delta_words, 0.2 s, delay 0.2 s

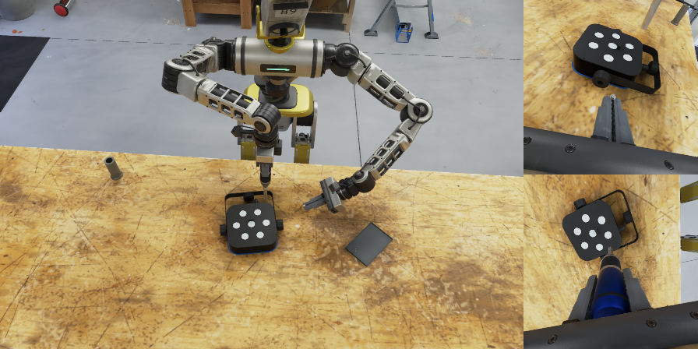R 8 932 708, 0 100 0, 7 0 100, 34. L 154 1150 705, -83 55 -12, -18 -6 98, 2. Base. Camera 1245, 0 81 59, 100 0 0

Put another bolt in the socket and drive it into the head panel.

R right 75 down 12 away 1 tipaway 0 close 10 L left 40 down 9 away 5 tipnear 5 cw 3 tipleft 14 close 2 B500500500
